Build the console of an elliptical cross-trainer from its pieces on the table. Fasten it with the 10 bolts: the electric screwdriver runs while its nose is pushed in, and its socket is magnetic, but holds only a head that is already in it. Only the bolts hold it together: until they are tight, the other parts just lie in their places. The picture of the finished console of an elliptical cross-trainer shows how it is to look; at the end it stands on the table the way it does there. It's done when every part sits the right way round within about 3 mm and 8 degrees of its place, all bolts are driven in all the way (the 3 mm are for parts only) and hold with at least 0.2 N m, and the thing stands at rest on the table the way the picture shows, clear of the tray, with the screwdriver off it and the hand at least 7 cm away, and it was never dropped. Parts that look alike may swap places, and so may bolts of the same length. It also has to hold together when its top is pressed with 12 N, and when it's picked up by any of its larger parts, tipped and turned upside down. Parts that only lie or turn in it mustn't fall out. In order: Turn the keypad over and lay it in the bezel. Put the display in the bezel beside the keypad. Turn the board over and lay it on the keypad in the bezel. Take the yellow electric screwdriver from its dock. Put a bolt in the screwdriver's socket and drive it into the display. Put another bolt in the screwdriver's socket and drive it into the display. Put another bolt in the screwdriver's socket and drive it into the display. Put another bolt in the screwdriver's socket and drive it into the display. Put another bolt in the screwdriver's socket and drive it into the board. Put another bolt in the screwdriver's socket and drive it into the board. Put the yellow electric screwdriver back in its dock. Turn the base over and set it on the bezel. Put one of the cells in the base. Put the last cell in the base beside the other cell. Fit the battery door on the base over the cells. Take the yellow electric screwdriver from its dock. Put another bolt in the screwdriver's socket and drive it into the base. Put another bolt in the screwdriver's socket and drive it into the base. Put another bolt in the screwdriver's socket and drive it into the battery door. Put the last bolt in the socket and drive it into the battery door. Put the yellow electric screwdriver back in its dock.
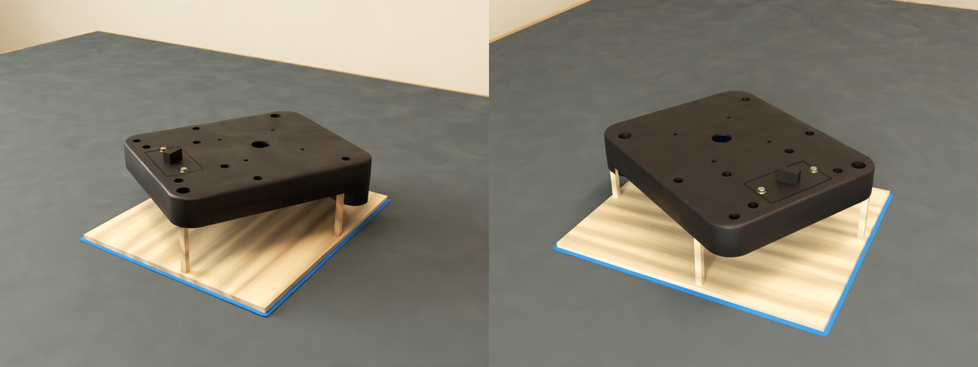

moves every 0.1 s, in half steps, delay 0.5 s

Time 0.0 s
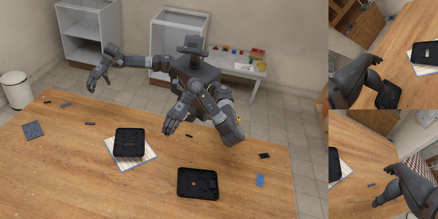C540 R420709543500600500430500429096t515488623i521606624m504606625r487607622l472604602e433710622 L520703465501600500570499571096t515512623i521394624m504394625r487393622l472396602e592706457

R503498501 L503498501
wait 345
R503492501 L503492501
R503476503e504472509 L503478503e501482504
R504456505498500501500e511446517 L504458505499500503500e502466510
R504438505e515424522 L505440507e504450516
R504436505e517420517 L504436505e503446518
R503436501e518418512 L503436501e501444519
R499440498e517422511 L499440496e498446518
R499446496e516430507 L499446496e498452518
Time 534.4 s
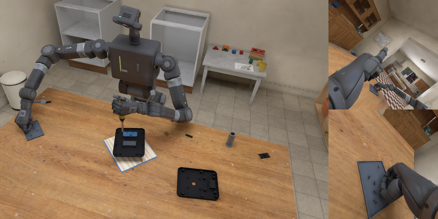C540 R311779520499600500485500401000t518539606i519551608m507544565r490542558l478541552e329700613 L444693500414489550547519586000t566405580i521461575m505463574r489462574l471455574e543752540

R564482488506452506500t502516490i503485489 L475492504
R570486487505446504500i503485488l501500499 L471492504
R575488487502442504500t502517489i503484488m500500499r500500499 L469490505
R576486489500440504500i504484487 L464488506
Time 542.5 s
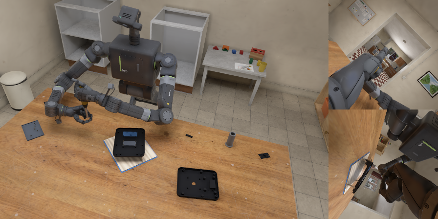C540 R407745507577519439562500578000t518539607i519551608m507545563r490543556l478542551e349737592 L399688521444489582580519557000t566405580i521461575m505464573r489462574l471455574e511735516

hold
hold
hold
hold
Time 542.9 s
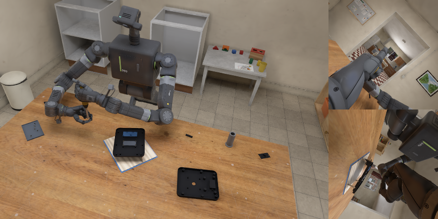C540 R407745507577519439562500578000t518539607i519551608m507545563r490543556l478542551e349737592 L399688521445489583581519556000t566405580i521461575m505464573r489462574l471455574e511736516

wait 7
Rt505521485
hold
hold
R502494504
R502488504
R501484506500502500500
R501482506
R501484506
R502488504
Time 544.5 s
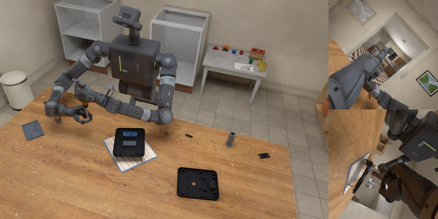C540 R407745507577519439562500578000t518539607i519551608m507545563r490543556l478542551e349737592 L399688521445489583581519556000t566405580i521461575m505464573r489462574l471455574e511736516

R504490503
R504492503
R503492501
hold
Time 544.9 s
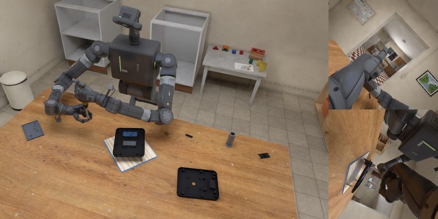C540 R407742508576519438563500578000t518539607i519551608m507545563r490543556l478542551e348736593 L399688521445489583581519556000t566405580i521461575m505464573r489462574l471455574e511736516

R502494499
R503494501
R504492503
hold
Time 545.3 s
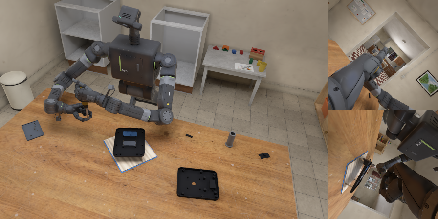C540 R407741508576519438563500578000t518539607i519551608m507545563r490543556l478542551e348736593 L399688521445489583581519556000t566405580i521461575m505464573r489462574l471455574e511736516

R502496504
Rt503521485
hold
R503498501
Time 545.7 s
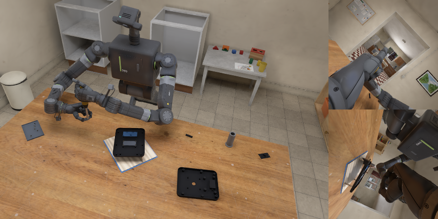C540 R407740508576519438563500578000t519539607i519551608m507545563r490543556l478542551e347736593 L399688521445489583581519556000t566405580i521461575m505464573r489462574l471455574e511736516

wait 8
R504500503
hold
hold
hold
L503496501496500500500
hold
hold
hold
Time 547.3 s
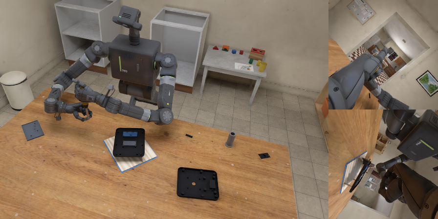C540 R407740508576519438563500578000t519539607i519551608m507545563r490543556l478542551e347736593 L399688521445488583581519556000t566405580i521461575m505464573r489462574l471455574e511736516

hold
hold
hold
hold
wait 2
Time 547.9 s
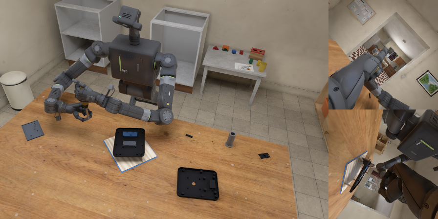C540 R407740508576519438563500578000t519539607i519551608m507545563r490543556l478542551e347736593 L399688521445489583580519556000t566405580i521461574m505464573r489462574l471455574e511736516

hold
hold
hold
hold
Rt502521485
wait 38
R501498502t501517488i503484488
Rt500507496i501493496
Rt500499500i500501500
hold
Rt500498500i500502500
R503496501t500497500i499503501
Rt500495499i499506500m500500501r500499501l500500501
Rt500492501i499508500m500499505r500498503l500498503
Rt499496499m500497505r500497504l501497504
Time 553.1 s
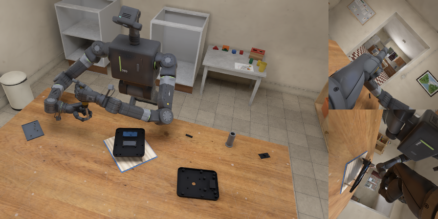C540 R407740508576519438563500578000t519538607i519551608m507545563r490543556l478542551e347736593 L399688521445489583580519556000t566405580i521461574m505464573r489462574l471455574e511736516

Rt499500500i500503500m500498508r500499506l500499504
Rt499503499m500500506r500499505l500500503
Rm500501505r500500504l500500503
Rr500500503l501499503 L504494503
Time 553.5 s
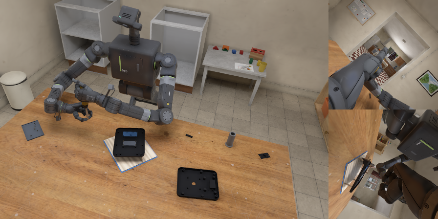C540 R407740508576519438563500578004t519532607i518558608m507545565r490542557l478541552e347736593 L399688521445489583580519556000t566405580i521461574m505464573r489462574l471455574e511736516

R498508505 L504486503
R494518510e506510511 L506478503
R483518518505502504500e503512519 L524480503500498500500
R477506524512504509500 L548490504500496500500
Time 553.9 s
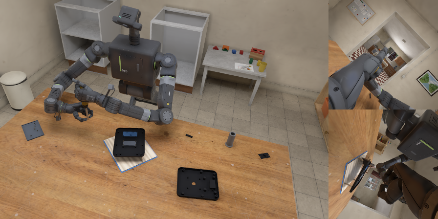C540 R407740508576519438563500578004t518533606i518561608m507543573r490540564l478540557e347736593 L399688521445489583580519556000t566405580i521461574m505464573r489462574l471455574e511736516

R497504506525508521500 L573504501500494500500e574508506
R531508481534510529500 L588514503497494499500
R554510462540512535500 L596522501497494499500
R560510456543512538500 L598524500
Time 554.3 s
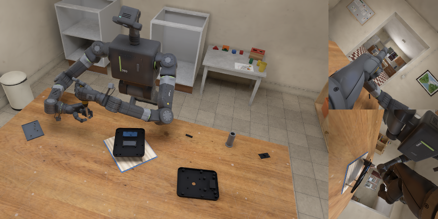C540 R405743510576520438563500578004t518533606i518561608m507543574r490540566l479539559e348737595 L400685521445489583580519556000t566405580i521461574m505464573r489462574l471455574e512734515

R560510456543514538500 L595524499500496500500
R561512458545514537500 L594524502500494500500
R561512458545514537500 L595524503498494501500e588514553
R561512458545514537500 L596522505497496499500
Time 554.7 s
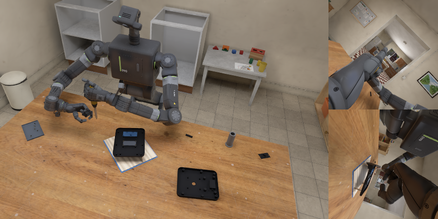C540 R408746508567544440568496573004t518533606i518561608m507543574r490540566l479539559e347734590 L415688521441490580578519560000t566405580i521461574m505464573r489462574l471455574e528737518

R563512457543514538500 L596522505497496499500
R565512456543514538500 L595522503498494501500
R564514454543514538500 L594522502498494501500
R560516456543514538500 L590520502500496500500i500500495
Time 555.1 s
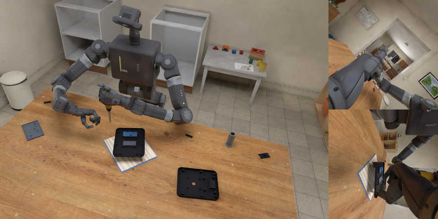C540 R419750500547575453575493565004t518533606i518561608m507543574r490540566l479539559e352729573 L433693521437489577575519563000t566405580i521461574m505464573r489462574l471455574e544741527

R556522461540512535500e602446415 L578520501499496498500
R551524464535510531500 L564524502
R532536476523508522500 L542532502m500499494
R515546490 L522536502498500501500r499499495e510510531
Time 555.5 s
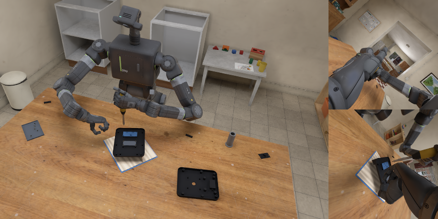C540 R430754492523594476582495556004t518533606i518561608m507543574r490540566l479539559e366721552 L451698521434489574572519567000t566405580i521461574m505464573r489462574l471455574e560742540

R499546498 L504532503
R498532501 L496524505
R498516501 L497514504
R501506502500500500500
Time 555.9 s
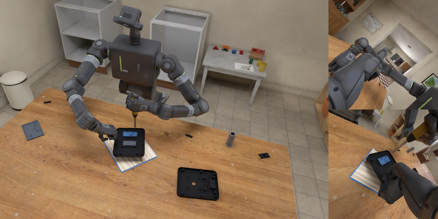C540 R439759485501600499587500550004t518533606i518561608m507543574r490540566l479539559e386712539 L465703521432490573570519568000t566405580i521461574m505464573r489462574l471455574e568741551

Ri499501501
L498496501
hold
Ri499503502
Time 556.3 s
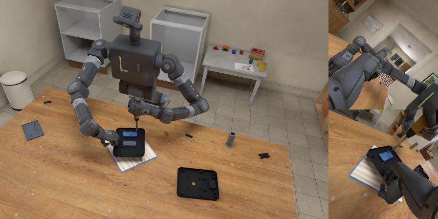C540 R440766485501600499587500549003t518533606i519560607m507543574r490540566l479539559e388715539 L465708521432490573570520568000t566405580i521461574m505464572r488462574l471455574e568743554

hold
hold
Ri499504503
hold
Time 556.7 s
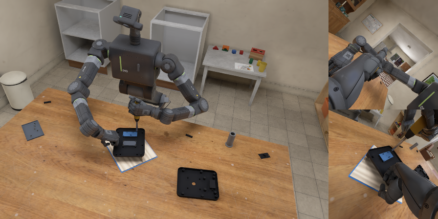C540 R440766485501600500587500549003t517533606i518559607m507543574r490540566l479539559e389715539 L465709521432489573570520568000t566405580i521461574m505464572r488462574l471455574e568743554

hold
Ri499504503
Ri498505503
hold
hold
Ri498505504
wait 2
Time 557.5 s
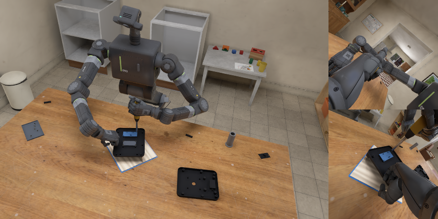C540 R440766485501600500587500549003t517533606i518560607m507543574r490540566l479539559e389715538 L465709521432490573570520568000t566405580i521461574m505464572r488462574l471455574e568743554

Ri498506503
hold
hold
hold
Ri498506504
L498498505
L496500509
L496500509
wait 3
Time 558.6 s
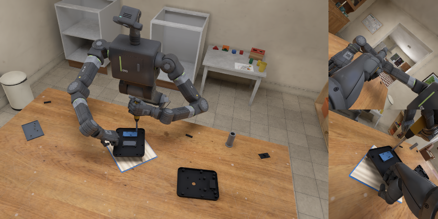C540 R439765485501600500587499549004t517533606i518560608m507543574r490540566l479539559e389715538 L465709521432490573570520568000t566405580i521461574m505464572r488462574l471455574e568743554

hold
hold
hold
hold
hold
